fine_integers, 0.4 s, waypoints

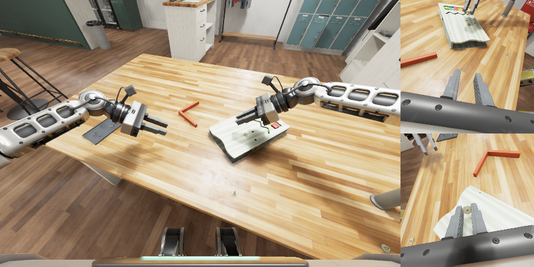R 485 -148 114, 10 77 -64, 97 -21 -10, 16. L 442 130 112, 3 -84 -54, -100 -5 4, 26. Base. Head 0 50. Camera 117 0 471, 64 0 -77, 0 -100 0
48524,-14759,11359,-18985,-14669,-8010,1583,44188,12967,11237,16707,-15514,8781,2649,0,0,0,0,8719

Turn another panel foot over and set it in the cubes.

55229,-21158,10209,-24210,-15961,-3215,0,48530,21504,9457,21454,-18667,3777,3249,-1,2,-2,11,8702
